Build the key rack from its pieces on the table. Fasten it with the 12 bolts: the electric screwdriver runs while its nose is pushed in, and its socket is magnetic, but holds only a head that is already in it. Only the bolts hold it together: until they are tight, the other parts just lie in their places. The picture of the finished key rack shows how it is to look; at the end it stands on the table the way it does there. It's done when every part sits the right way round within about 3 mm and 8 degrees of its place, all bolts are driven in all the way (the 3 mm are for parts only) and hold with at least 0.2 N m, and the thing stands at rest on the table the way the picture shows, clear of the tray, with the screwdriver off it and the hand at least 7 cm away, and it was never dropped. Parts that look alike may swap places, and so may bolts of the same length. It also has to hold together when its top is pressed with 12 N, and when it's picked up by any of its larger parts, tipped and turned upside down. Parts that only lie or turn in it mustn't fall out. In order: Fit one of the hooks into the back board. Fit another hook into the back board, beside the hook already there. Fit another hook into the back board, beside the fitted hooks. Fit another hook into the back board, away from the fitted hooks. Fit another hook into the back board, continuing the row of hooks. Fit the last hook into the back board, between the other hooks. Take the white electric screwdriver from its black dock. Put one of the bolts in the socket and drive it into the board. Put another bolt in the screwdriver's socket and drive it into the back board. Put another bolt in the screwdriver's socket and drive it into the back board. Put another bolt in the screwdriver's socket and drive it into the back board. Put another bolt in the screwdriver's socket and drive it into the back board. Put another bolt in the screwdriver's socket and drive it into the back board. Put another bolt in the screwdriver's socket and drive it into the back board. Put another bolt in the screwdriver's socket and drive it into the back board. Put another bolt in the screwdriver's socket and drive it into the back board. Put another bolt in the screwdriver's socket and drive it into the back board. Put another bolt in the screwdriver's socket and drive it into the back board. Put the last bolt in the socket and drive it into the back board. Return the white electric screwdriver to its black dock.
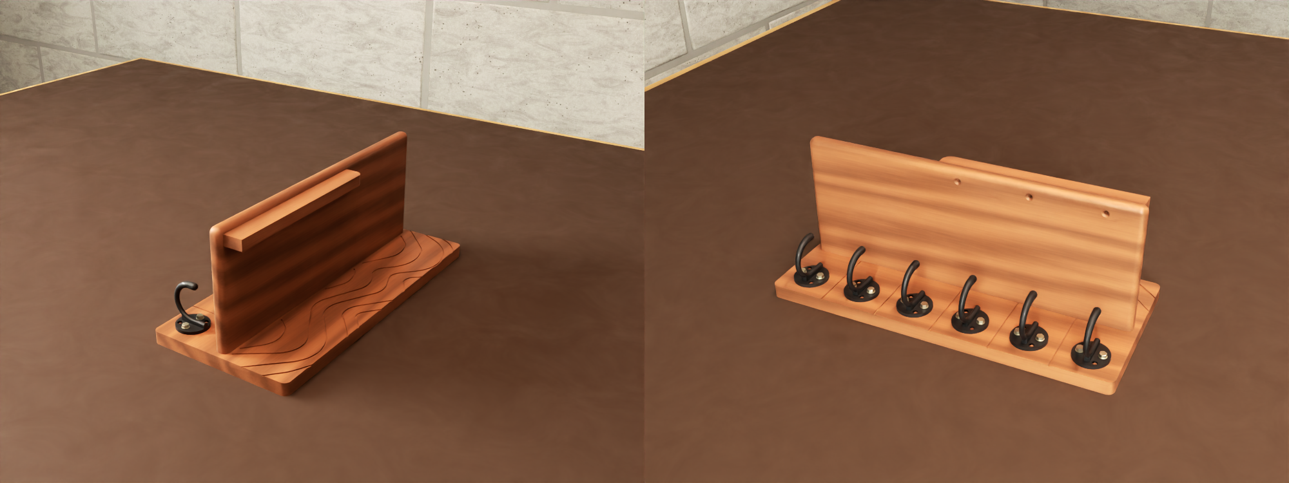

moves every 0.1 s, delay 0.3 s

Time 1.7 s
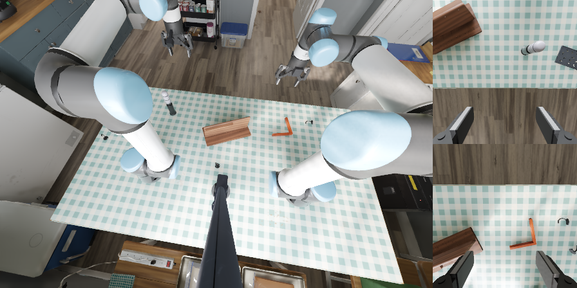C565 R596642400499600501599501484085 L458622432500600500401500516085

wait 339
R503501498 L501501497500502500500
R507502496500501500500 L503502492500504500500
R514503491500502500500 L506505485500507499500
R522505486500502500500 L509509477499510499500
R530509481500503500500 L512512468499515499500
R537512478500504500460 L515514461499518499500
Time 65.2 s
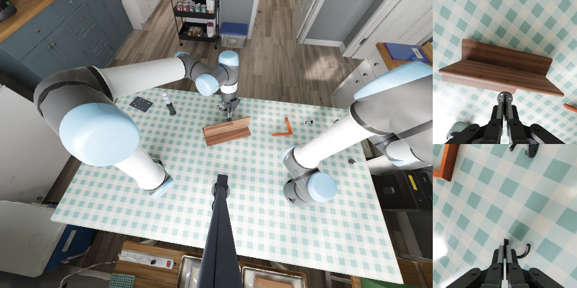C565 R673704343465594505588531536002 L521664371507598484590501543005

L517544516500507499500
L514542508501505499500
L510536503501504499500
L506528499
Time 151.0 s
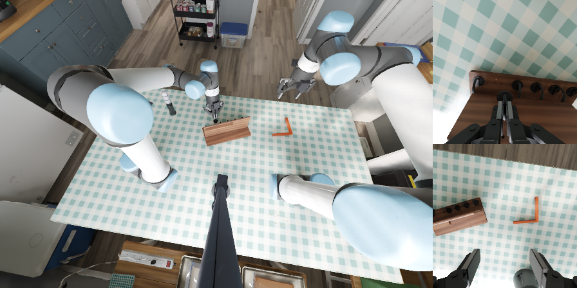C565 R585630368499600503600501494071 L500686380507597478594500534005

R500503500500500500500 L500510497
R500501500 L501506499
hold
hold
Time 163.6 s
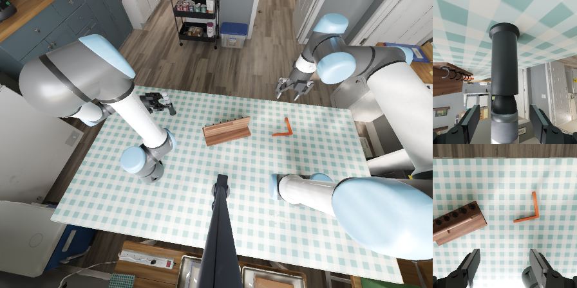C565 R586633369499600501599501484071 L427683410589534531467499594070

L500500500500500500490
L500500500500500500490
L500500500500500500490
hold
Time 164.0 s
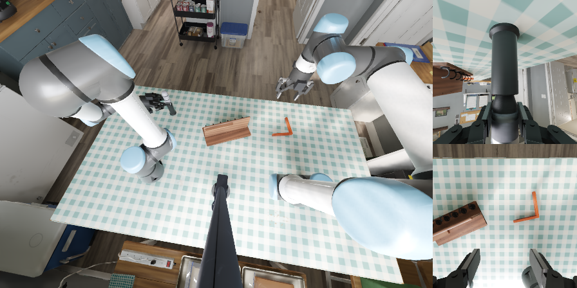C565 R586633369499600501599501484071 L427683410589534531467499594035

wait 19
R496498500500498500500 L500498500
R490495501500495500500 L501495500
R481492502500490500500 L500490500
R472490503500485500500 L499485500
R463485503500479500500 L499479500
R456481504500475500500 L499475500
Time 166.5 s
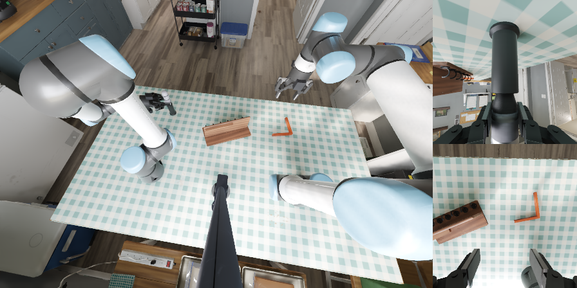C565 R584631369499600501599501487071 L427682410589534531467499594035

R452481505500474501500 L499473500
R449483506499473501500 L500472500
R449484506499473501500 L502471500
R448485507500472501500 L504472499500501499500
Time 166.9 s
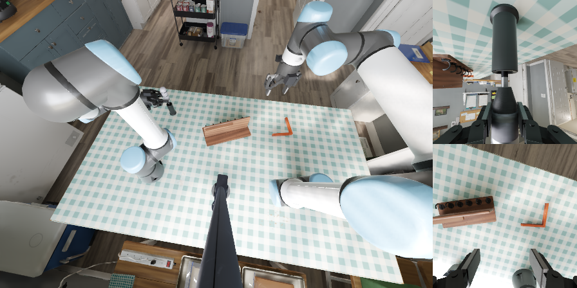C565 R569625371500600501599500517071 L426674410588535532466499594035

R449486506500473501500 L510474496500502499500
R448487504500473501500 L517476492500503499500
R445487504500472501500 L526478487500504499500
R446488505500473501500 L533481484500505499500
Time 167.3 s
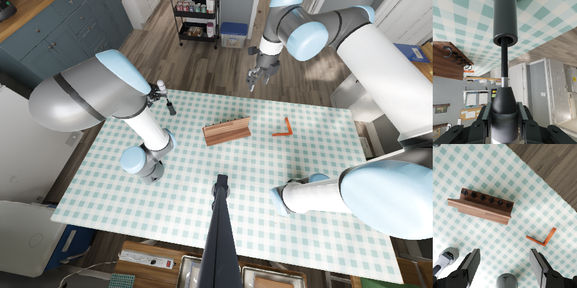C565 R546618374500600501583500555071 L427661409588535531467499594035

R445490506499473501500 L540482482500506500500
R444491505499472501500 L544483480500506500500
R446495505500473501500 L545485479500506499500
R448497505500474501500 L547485478501506499500
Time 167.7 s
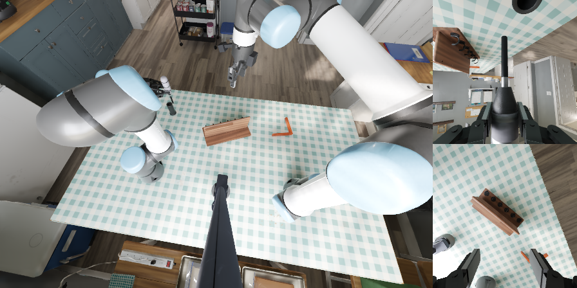C565 R523612376500600501554499584071 L438652404590535527472500596035

R455500505500478501500 L546487478501506499500
R461503505500482501500 L546489478500506499500
R473506504499487501500 L544492479500506500500
R483509503499491500500 L543494480501506500500
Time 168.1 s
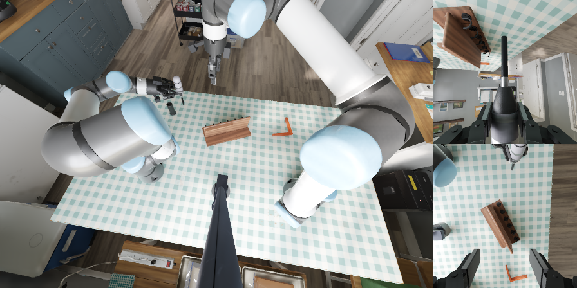C565 R500609378500600500516500599071 L457645395592535518480500598035

R492508502 L536495482501504499500
R498506501 L527495486500503499500
R500502500 L518497491500502499500
L512498495
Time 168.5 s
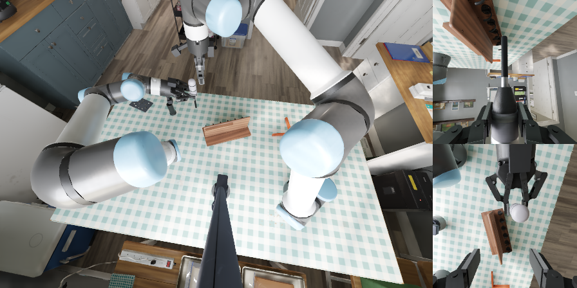C565 R487611380500600500495500600071 L477642385593535510490500599035

L506500497
hold
hold
L500499501500501500500
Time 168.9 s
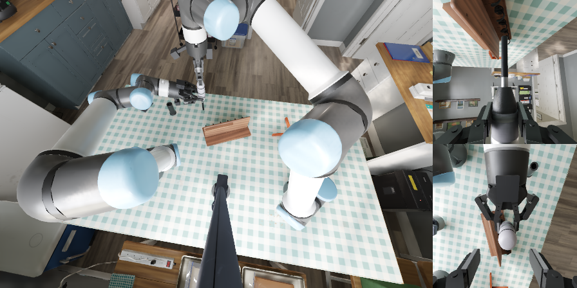C565 R486613380500600500494500600071 L486640381594534506493500600035

hold
hold
hold
hold
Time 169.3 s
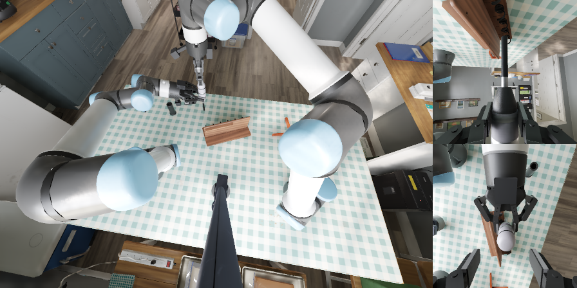C565 R486613380500600500494500600071 L486641380594534506494500600035

hold
R500502500
R500505501
R500511501
R500519501
R500525501
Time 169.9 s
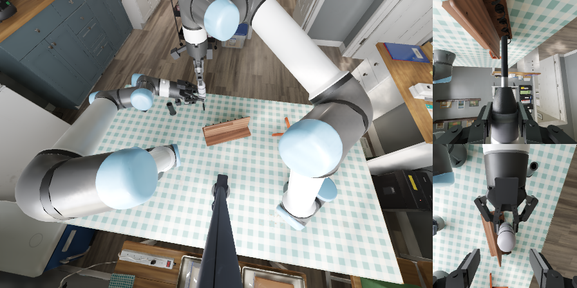C565 R486613380500600500494500600071 L486641381594534506494500600035

R500527501
R500525501
R500522501
R500516501501500501500
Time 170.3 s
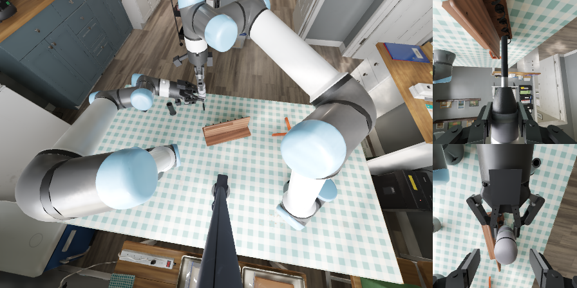C565 R486622380500600500494500600071 L486641381594534506494500600035

R500510500
hold
R500501500
hold
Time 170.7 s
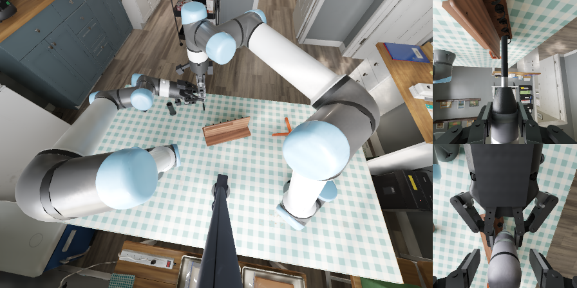C565 R486631381499600500494500600071 L486641381594534506494500600035

R500500500500500500460
R500500500500500500460
R500500500500500500460
R500500500500500500490
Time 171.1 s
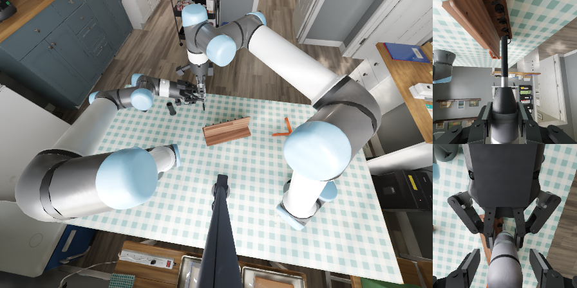C565 R486631381499600500494500600071 L486641381594534506494500600035

R500500500500500500490
R500500500500500500490
R500501500500500500490
hold
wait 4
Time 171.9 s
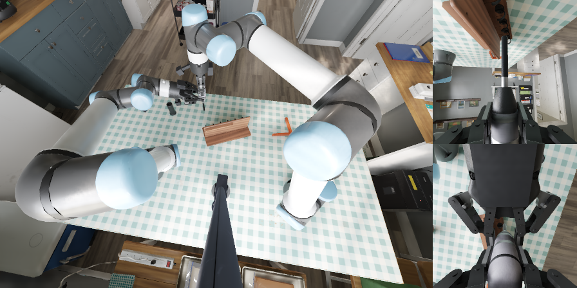C565 R486631381499600500494500600035 L486641381594534506494500600035

hold
hold
hold
L500499500500500500535
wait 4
L498501499
L494500499
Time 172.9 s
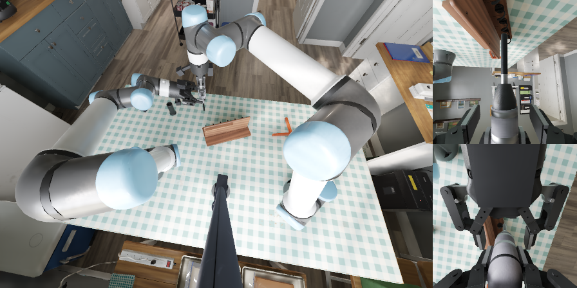C565 R486632381499600500494500600035 L486640381594534506494500600071

L489500499
L485500499500500500500
L480500499
R501498500 L474499500500500502500
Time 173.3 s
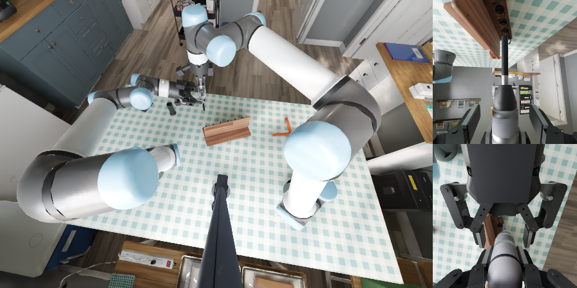C565 R486632381499600500494500600035 L485640380594534506494500600070

R505497499 L469501503499501504500
R511495499 L465503507499501506500
R519494498 L462506513499501509500
R527493496 L459508519499501512500
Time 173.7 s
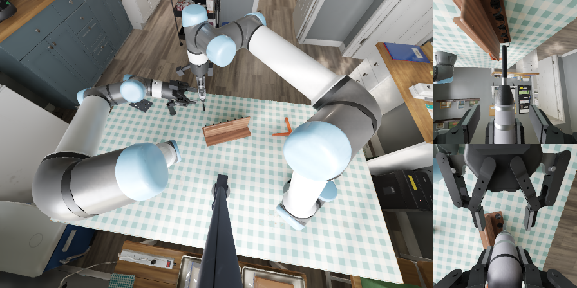C565 R486632381499600500494500600035 L476640380593535507493499600070

R536489494 L456512522498501515500
R543488493 L455514524498500517460
R548488492 L454516525498500517460
R550490493 L455516525499500517460
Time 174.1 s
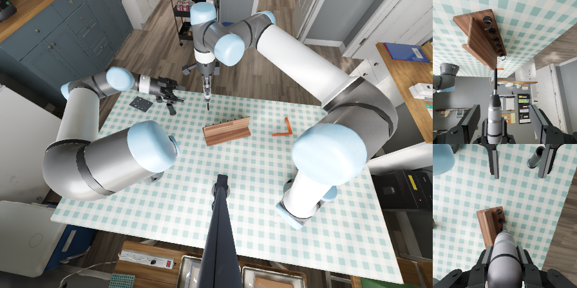C565 R494630379499600500494500600035 L460643386588546506493499600070

R551491493 L456516525499500518466
R552493493 L455517524499500518500
R552494492 L454518522499500518500
R553495492 L454518522499499518500
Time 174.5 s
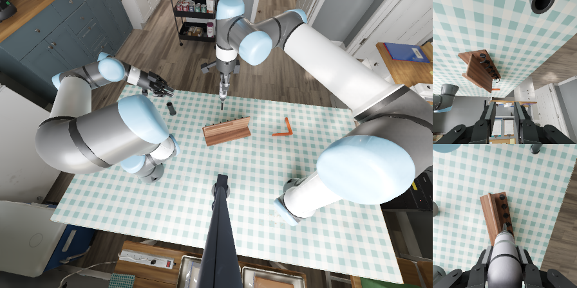C565 R514625376498600500494500600035 L441649396575565505494500600030

R550496492 L456518523499499518500
R546498493 L457519523499500518500
R540499495 L457520525499500518500
R531499496 L457521525499499517500
